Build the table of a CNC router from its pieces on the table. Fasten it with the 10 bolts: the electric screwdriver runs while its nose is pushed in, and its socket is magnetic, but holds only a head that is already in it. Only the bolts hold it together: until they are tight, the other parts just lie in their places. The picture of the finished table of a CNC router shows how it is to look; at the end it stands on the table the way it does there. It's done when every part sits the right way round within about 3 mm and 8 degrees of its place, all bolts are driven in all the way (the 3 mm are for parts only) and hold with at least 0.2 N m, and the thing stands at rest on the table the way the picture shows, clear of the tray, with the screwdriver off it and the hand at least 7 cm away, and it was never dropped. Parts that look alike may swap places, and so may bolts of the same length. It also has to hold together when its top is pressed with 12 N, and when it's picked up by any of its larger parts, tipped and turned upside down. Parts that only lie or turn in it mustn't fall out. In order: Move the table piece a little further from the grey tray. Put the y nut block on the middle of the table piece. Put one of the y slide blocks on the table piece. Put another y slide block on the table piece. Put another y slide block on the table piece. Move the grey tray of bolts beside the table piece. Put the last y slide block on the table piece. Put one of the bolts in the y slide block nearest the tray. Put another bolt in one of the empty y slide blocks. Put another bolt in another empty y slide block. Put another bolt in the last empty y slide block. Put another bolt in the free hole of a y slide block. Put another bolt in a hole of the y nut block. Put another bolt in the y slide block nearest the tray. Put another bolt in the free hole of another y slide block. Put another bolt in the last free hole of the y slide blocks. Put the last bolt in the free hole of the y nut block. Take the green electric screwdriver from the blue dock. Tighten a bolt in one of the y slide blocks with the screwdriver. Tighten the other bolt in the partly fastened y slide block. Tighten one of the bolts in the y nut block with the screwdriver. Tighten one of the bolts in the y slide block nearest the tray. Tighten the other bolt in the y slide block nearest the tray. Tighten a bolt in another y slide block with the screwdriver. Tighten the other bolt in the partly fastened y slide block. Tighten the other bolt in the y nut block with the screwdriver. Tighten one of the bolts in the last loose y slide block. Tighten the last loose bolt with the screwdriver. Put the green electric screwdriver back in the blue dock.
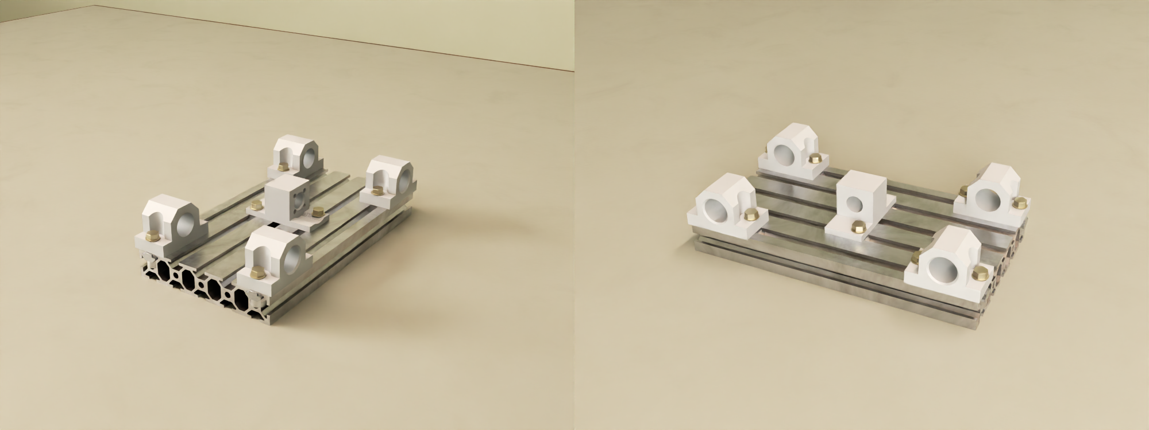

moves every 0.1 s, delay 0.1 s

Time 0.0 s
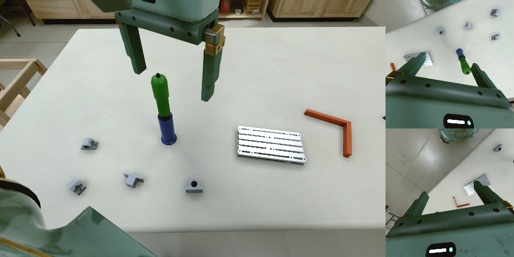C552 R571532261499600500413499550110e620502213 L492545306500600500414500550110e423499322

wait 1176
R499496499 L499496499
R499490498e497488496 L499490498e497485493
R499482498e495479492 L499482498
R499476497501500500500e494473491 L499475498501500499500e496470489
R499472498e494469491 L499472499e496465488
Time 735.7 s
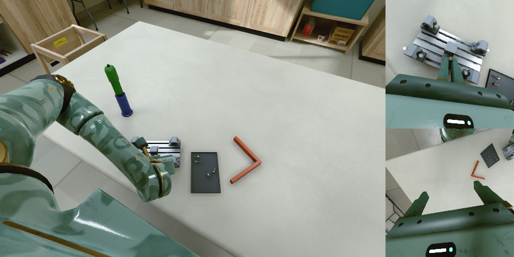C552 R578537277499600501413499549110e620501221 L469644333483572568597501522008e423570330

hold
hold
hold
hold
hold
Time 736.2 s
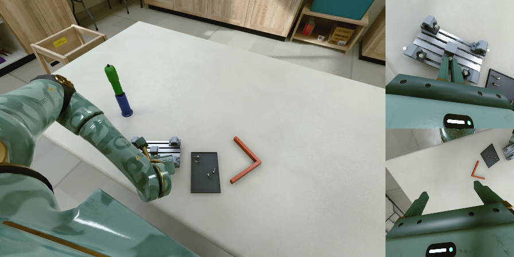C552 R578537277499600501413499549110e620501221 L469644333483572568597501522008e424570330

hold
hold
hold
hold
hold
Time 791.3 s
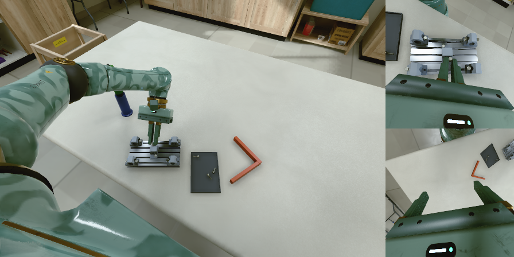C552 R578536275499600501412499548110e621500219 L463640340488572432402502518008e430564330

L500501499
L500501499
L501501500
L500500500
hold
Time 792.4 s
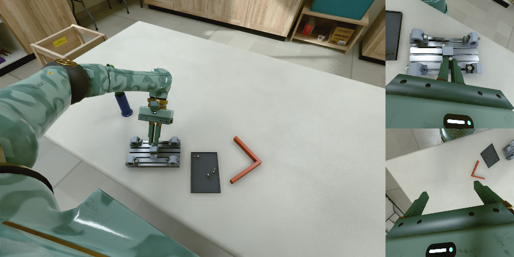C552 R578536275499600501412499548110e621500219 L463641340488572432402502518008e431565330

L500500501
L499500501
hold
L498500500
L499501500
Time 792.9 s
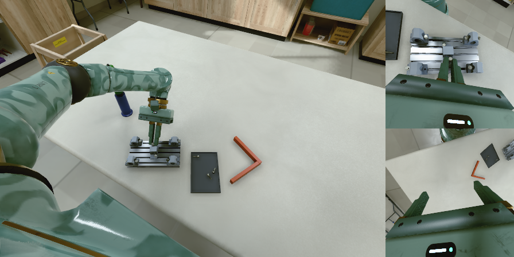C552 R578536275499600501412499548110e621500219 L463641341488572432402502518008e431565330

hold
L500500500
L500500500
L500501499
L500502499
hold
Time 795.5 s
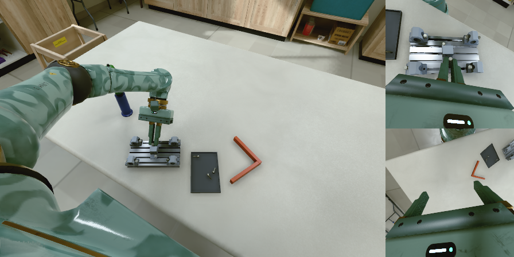C552 R578536275499600501412499548110e621500219 L463642341488572431402502518008e432565330

hold
hold
hold
hold
hold
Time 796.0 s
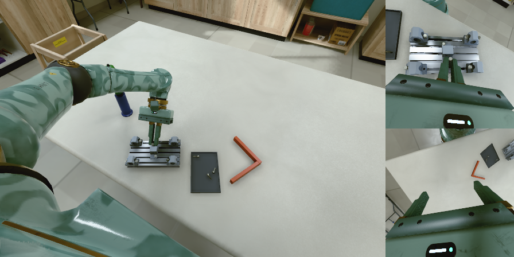C552 R578536275499600501412499548110e621500219 L463642341488572431402502518008e432565330

hold
hold
hold
hold
hold
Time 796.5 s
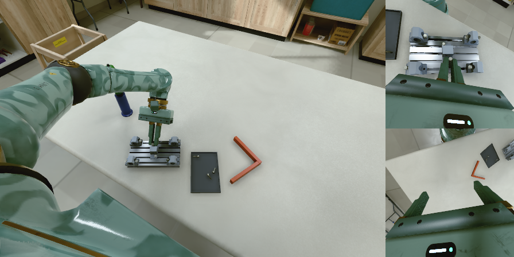C552 R578536275499600501412499548110e621500219 L463642341488572431402502518008e432565330

hold
hold
hold
hold
hold
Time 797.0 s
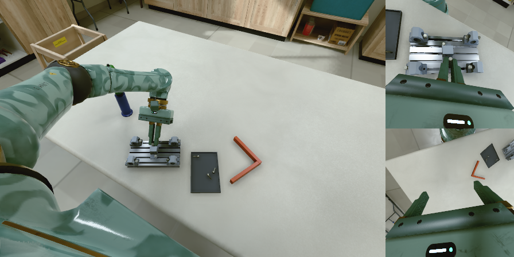C552 R578536275499600501412499548110e621500219 L463642341488572431402502518008e432565330

hold
hold
hold
hold
hold
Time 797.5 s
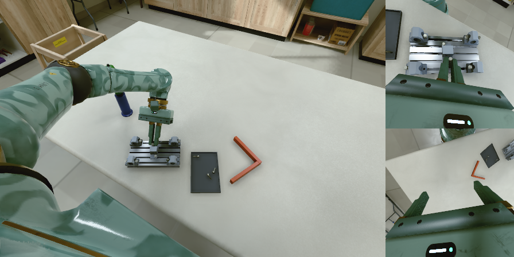C552 R578536275499600501412499548110e621500219 L463642341488572431402502518008e432565330

hold
hold
hold
hold
hold
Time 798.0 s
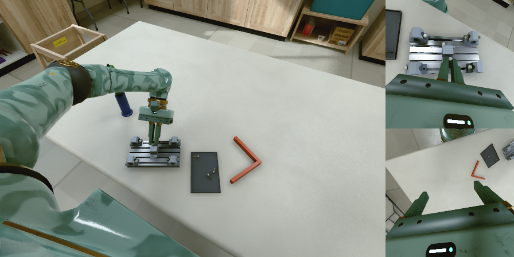C552 R578536275499600501412499548110e621500219 L463642341488572431402502518008e432565330

hold
hold
hold
hold
hold
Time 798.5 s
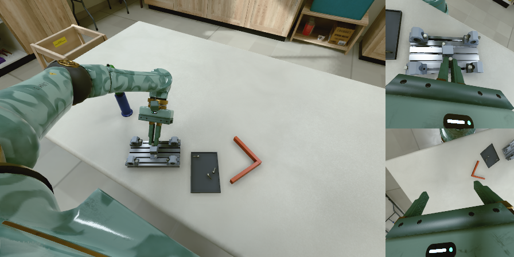C552 R578536275499600501412499548110e621500219 L463642341488572431402502518008e432565330

hold
hold
hold
hold
hold
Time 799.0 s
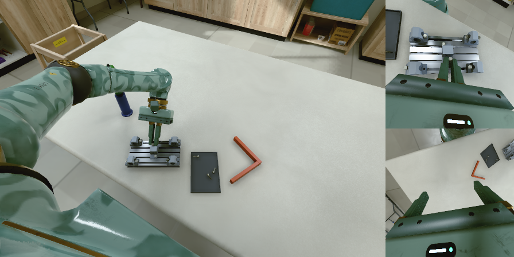C552 R578536275499600501412499548110e621500219 L463642341488572431402502518008e432565330

hold
hold
hold
hold
hold
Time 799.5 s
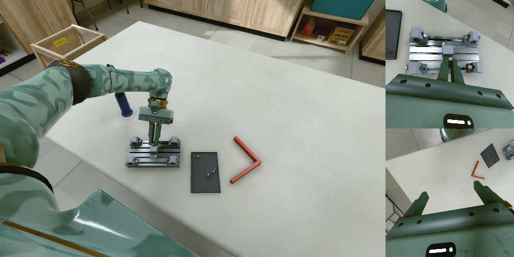C552 R578536275499600501412499548110e621500219 L463642341488572431402502518008e432565330

hold
hold
hold
hold
hold
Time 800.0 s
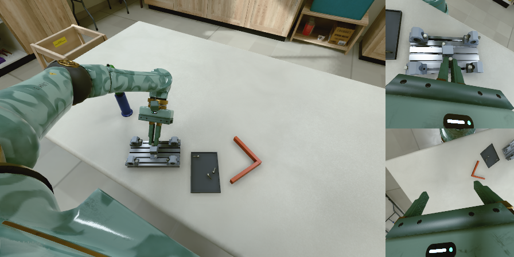C552 R578536275499600501412499548110e621500219 L463642341488572431402502518008e432565330

hold
hold
hold
hold
hold
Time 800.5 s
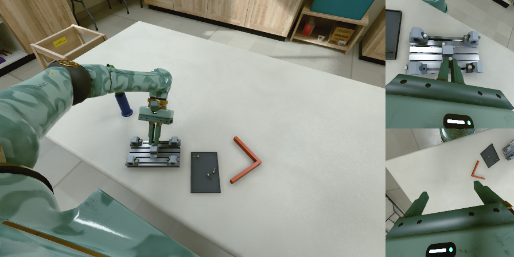C552 R578536275499600501412499548110e621500219 L463642341488572431402502518008e432565330

hold
hold
hold
hold
hold
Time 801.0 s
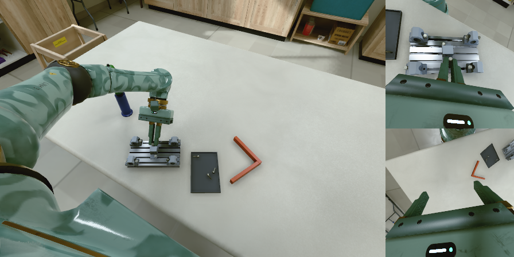C552 R578536275499600501412499548110e621500219 L463642341488572431402502518008e432565330

hold
hold
hold
hold
hold
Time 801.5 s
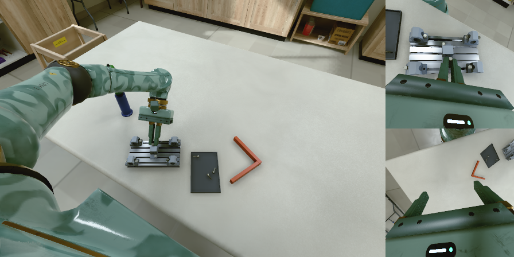C552 R578536275499600501412499548110e621500219 L463642341488572431402502518008e432565330

hold
L500501499500500500514
L500501499500500500509
hold
hold
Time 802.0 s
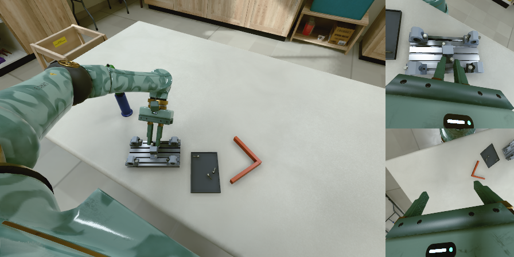C552 R578536275499600501412499548110e621500219 L463642341488572431402502518017e432565330

hold
hold
hold
hold
hold
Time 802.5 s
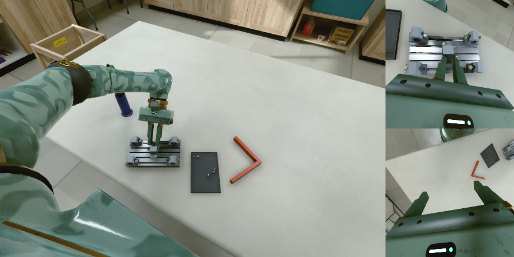C552 R578536275499600501412499548110e621500219 L463642340488572431402502518017e432565330

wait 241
L500499500
L499492503
L499484505500501499500
L498483505501508497500
L497487505503516494500
L497491503504523491500
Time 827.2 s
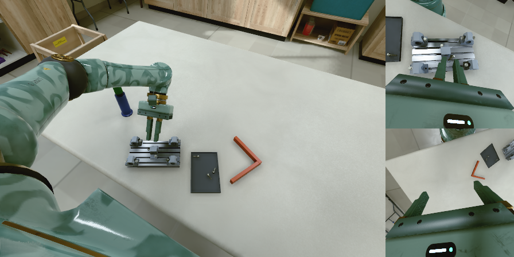C552 R578536275499600501412499548110e621500219 L462636343484574435405506530017e430562331

L497494501504526490500
L497495500503527489500
L497496499503527489511
L496497498504528489500
L497497497504528489500
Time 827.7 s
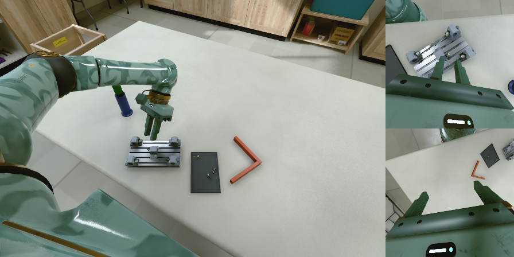C552 R578536275499600501412499548110e621500219 L461634343472582451431518570028e425560330

L497498497504527489500
L498499497504527489500
L498498497504527489500
L498498497504527489500
L498499497504527489500
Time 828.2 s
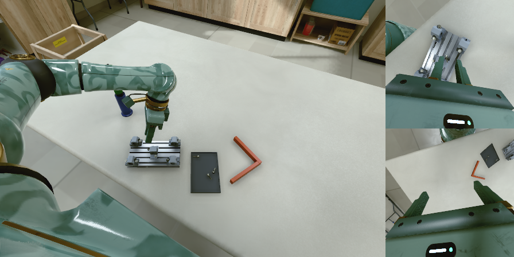C552 R578536275499600501412499548110e621500219 L459633342471593476485520597028e414560326

L498500496504528489500
L499500496504528489500
L500501496504527489500
L500501497504527488500
L500502498504527489500
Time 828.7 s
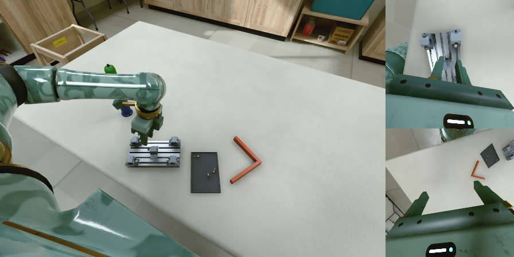C552 R578536275499600501412499548110e621500219 L459633341482598494535511593028e405560321

L500503498504527489500
L501503498504527489500
L502504498503524490500
L502506498503520491500
L501512499502512495500
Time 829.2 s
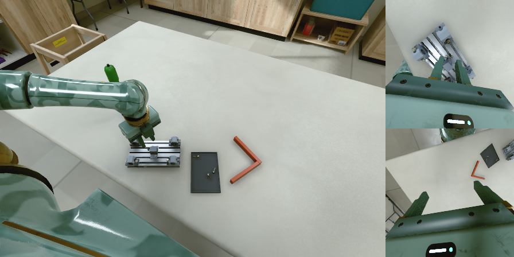C552 R578536275499600501412499548110e621500219 L461636340502600505575495566028e396556314

L500515500501504498500
L500511499
L499504499500500500500
hold
hold
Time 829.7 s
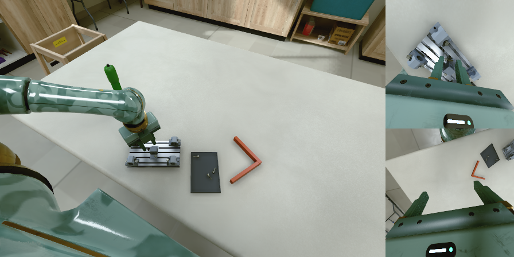C552 R578536275499600501412499548110e621500219 L461641340506600506579491560028e395558312

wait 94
L500500500
L500503501
L501507501
L501508500
L500507500
L500504500
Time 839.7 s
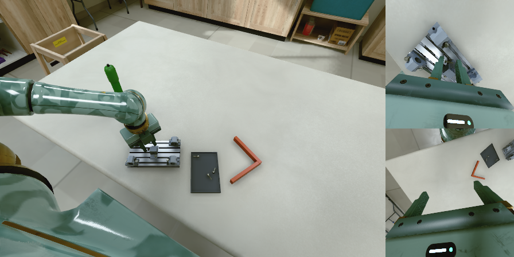C552 R578536275499600501412499548110e621500219 L461644340506600506579491560028e396559313

hold
hold
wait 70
L500499500500500500496
hold
L500500500500500500496
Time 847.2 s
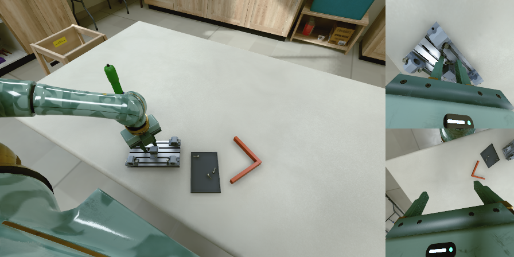C552 R578536275499600501412499548110e621500219 L461644340506600506579491560024e396560313

hold
L499500499500500500496
hold
hold
L500500500
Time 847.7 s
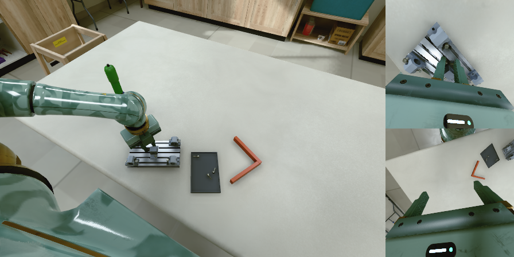C552 R578536275499600501412499548110e621500219 L461644340506600506579491560020e396559313

hold
hold
hold
hold
hold
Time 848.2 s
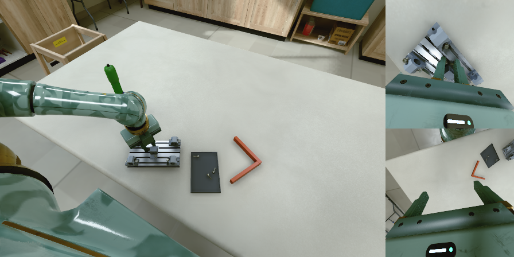C552 R578536275499600501412499548110e621500219 L461644341506600506579491560020e396559313

hold
hold
hold
hold
hold
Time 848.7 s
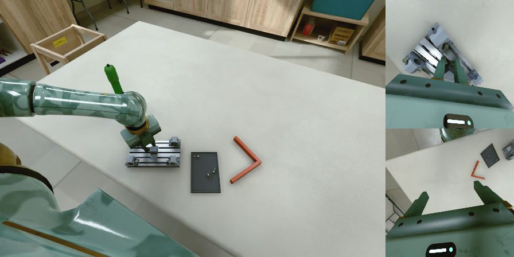C552 R578536275499600501412499548110e621500219 L461644341506600506579491560020e396559313

hold
hold
hold
hold
hold
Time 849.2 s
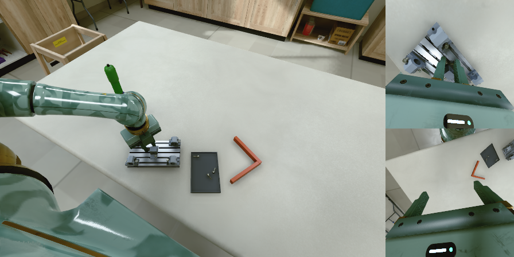C552 R578536275499600501412499548110e621500219 L461644341506600506579491560020e396559313

hold
hold
hold
hold
hold
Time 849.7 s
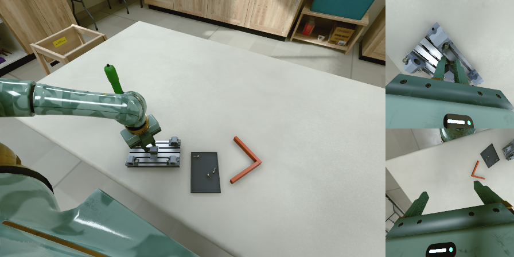C552 R578536275499600501412499548110e621500219 L461644341506600506579491560020e396559313

hold
hold
hold
hold
hold
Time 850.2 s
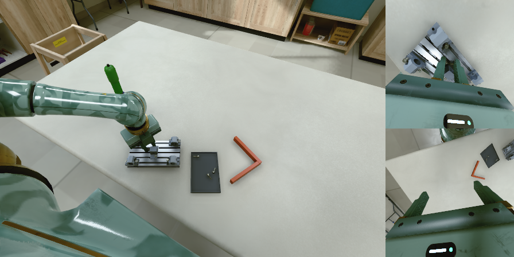C552 R578536275499600501412499548110e621500219 L461644341506600506579491560020e396559313

hold
hold
hold
hold
hold
